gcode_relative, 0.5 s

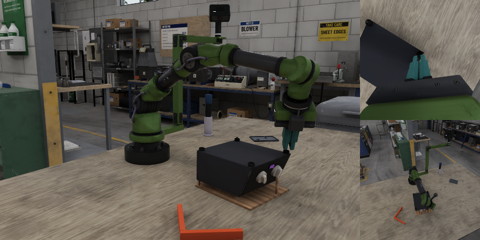R 524 18 147, -23 37 -90, 85 52 0, 6. Camera 821 -805 378, -62 76 -20, 77 64 0

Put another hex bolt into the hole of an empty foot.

G91 G1 X-2.7 Y4.8 Z-7.7 A0.0 B-0.3 C0.0 S4.0
